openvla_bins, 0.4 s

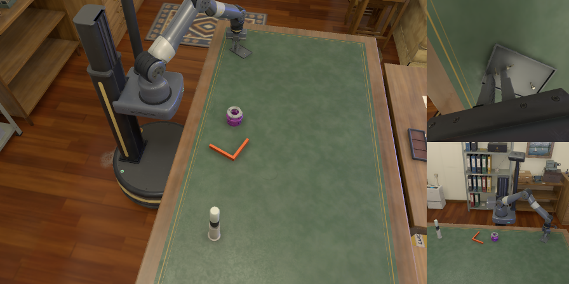R 128 -547 1886, 0 59 80, 99 9 -6, 13. Base. Camera 1205, 0 -59 -80

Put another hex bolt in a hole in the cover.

129 127 127 128 128 128 0 128 128 128
